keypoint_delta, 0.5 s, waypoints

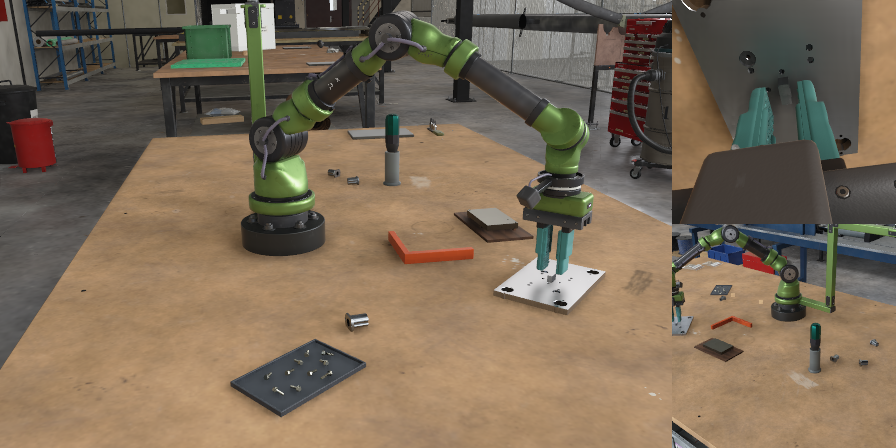R 348 398 968, 0 100 0, 78 0 -63, 21. Camera 1199, -1 32 95, 100 2 0

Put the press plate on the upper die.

R501518500500499499500499499
